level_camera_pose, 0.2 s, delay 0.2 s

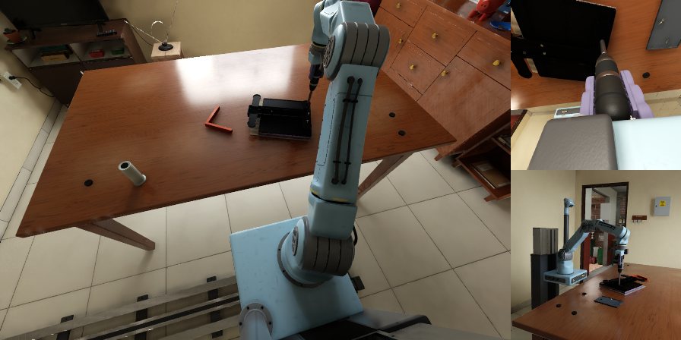R 225 434 720, -1 100 1, 97 0 24, 32. Base. Camera 636, 0 84 54, 100 0 0
R556608430499600501597500524032 B500500500

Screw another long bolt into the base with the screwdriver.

R556610430499600500597501524000
